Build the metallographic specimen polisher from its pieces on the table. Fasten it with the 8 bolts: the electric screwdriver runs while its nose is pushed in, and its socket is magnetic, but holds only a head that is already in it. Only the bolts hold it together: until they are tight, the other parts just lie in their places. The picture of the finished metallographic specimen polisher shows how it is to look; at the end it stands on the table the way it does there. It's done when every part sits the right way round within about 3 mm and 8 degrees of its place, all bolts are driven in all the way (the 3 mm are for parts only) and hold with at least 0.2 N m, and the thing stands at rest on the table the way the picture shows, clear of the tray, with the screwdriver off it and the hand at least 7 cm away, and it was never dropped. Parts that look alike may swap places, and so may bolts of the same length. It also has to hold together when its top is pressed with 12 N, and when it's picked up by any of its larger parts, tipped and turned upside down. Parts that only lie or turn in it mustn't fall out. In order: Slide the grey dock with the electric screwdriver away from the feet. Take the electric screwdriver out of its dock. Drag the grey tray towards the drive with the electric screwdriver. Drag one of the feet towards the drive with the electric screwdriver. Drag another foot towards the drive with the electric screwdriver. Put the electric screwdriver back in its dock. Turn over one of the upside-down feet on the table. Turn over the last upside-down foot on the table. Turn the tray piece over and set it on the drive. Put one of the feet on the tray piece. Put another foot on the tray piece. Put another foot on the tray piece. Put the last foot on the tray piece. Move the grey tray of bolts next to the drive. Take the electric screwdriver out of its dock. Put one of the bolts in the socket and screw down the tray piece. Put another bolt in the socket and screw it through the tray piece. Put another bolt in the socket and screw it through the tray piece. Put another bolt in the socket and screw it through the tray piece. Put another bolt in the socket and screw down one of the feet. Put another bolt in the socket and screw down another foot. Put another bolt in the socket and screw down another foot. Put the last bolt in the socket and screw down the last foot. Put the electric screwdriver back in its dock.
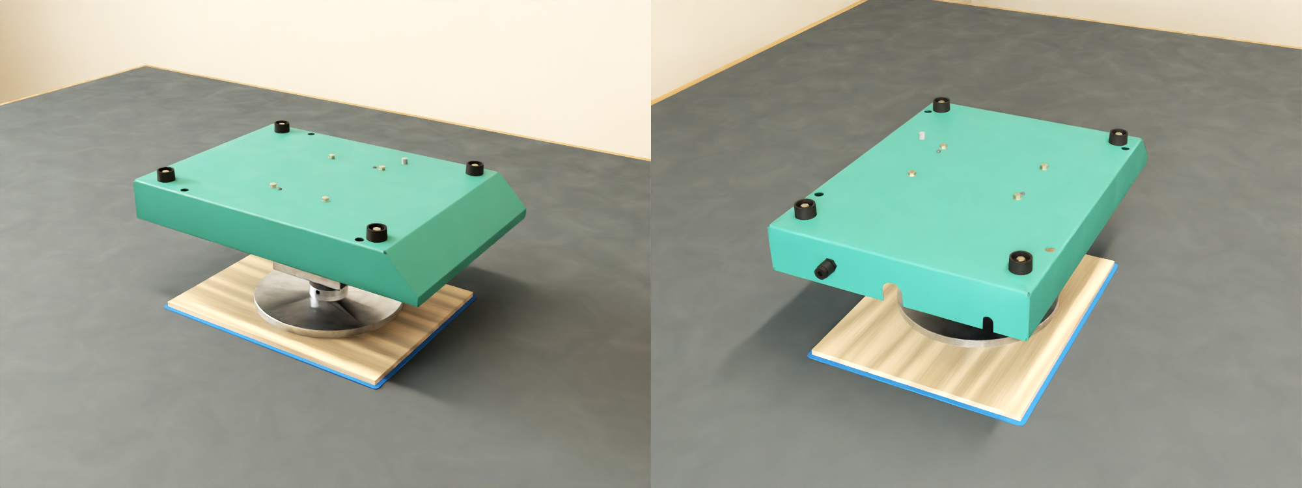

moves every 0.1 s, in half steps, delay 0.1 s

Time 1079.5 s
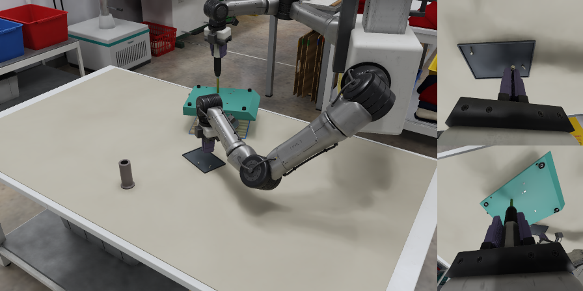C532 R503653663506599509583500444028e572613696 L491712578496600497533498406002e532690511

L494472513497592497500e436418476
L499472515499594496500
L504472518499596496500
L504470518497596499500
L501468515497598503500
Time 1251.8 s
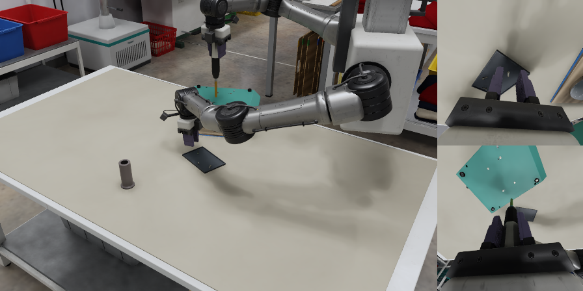C532 R501641630506599510583500444028e556606682 L475716595505600495548502588022e514655528

L502532499
L509524497
L513510494e497502484
L513502489
L513498489500500500500
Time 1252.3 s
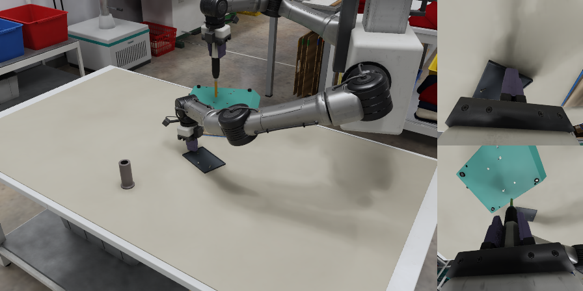C532 R501641630506599510583500444028e556606682 L476723595506600496556500583000e515658529

L517500488500500500514
L519496487500500500507
L522494484500500500512
L526490483
L529488481
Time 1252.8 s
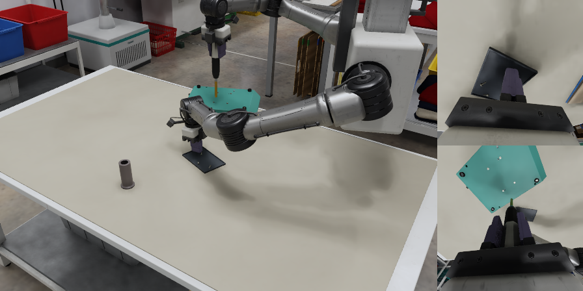C532 R501641630506599510583500444028e556606682 L481722592505600496556500583000e514659522

L528490482
L523494486
L514498491
hold
hold
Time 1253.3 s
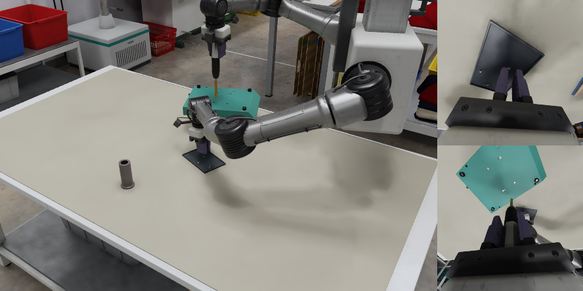C532 R501641630506599510583500444028e556606682 L487720588505600496556500583012e512660514

L499500503
hold
hold
hold
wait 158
L501500496500506500500
